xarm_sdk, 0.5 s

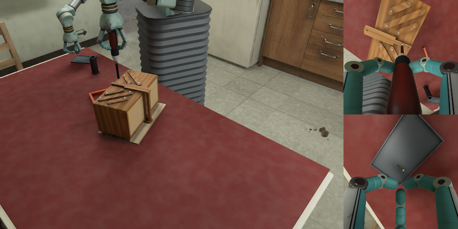R 591 -219 61, -4 -7 -100, 38 92 -8, 12, tips 0 -14 132, 12 7 132, -12 7 132. L 449 460 348, 0 3 -100, 99 17 1, 25, tips 0 23 132, 18 -9 131, -17 -8 132. Base. Camera 634 1547 835, -29 -74 -61, -93 37 -1
right.set_servo_cartesian([591.1, -218.7, 60.7, -175.5, -0.8, 157.6])
right.set_gripper_position(69)
right.move_thumb(0.0, -13.8, 132.1)
right.move_index(12.1, 6.8, 132.3)
right.move_middle(-11.9, 6.6, 132.1)
left.set_servo_cartesian([448.8, 460.0, 348.3, 179.7, -1.7, 99.6])
left.set_gripper_position(150)
left.move_thumb(0.0, 22.7, 131.6)
left.move_index(17.9, -9.0, 131.5)
left.move_middle(-17.0, -8.1, 131.5)
base.move(0.0, 0.0, 0.0)

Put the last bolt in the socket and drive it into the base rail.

right.set_servo_cartesian([593.4, -219.2, 73.4, -174.0, 0.3, 140.8])
right.set_gripper_position(71)
right.move_thumb(0.0, -13.6, 132.1)
right.move_index(11.5, 7.0, 132.5)
right.move_middle(-11.8, 6.9, 132.1)
left.set_servo_cartesian([448.6, 459.7, 349.4, 179.6, -1.7, 99.6])
left.set_gripper_position(62)
left.move_thumb(0.0, 6.6, 119.6)
left.move_index(0.7, 5.6, 116.2)
left.move_middle(-3.0, 0.8, 120.5)
base.move(0.1, 0.0, 0.0)
